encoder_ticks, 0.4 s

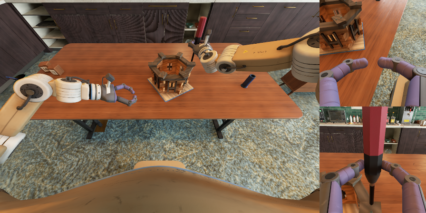R joints 100 18 -133 72 2 -48 -140, 733 -210 309, 99 1 -10, 0 -100 -2, 23, tips 0 -20 146, 0 19 146. L joints 37 44 -29 118 -61 -8 156, 422 112 217, 36 -79 -50, -91 -41 0, 15, tips 0 16 130, 0 -15 130. Torso joints 494. Base. Head 0 55. Camera 95 1 592, 57 0 -82, 0 -100 0
3188,2255,540,2864,2071,1499,451,23,0,-20,146,0,19,146,2470,2545,1717,3387,1350,1962,3828,15,0,16,130,0,-15,130,494,0,0,2048,2048,2675

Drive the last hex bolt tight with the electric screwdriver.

3174,2246,533,2847,2082,1502,451,8,0,7,133,0,-18,127,2472,2544,1716,3384,1350,1962,3827,15,0,16,130,0,-15,130,494,0,0,2048,2049,2675
